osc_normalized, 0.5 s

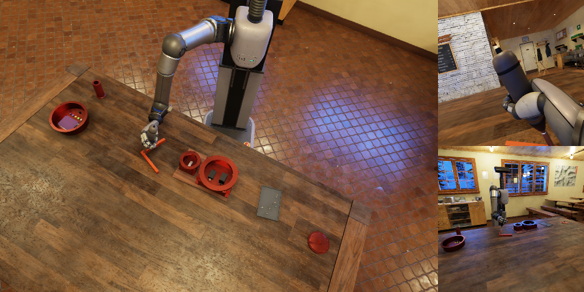R 575 -334 150, 80 49 -33, 58 -77 26, 0, tips 14 39 102, 18 46 104, 4 47 103, -10 46 102. Base. Camera 1151 -87 1168, -52 2 -85, -13 99 10

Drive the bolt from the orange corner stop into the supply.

[0.035, -0.129, 0.036, 0.170, -0.040, -0.249, 1.00, 0.000, 0.000, 0.000, 0.000, 0.000, 0.000, 0.000, 0.000, 0.000, 0.000, 0.000, 0.000, 0.000, 0.000, 0.000]
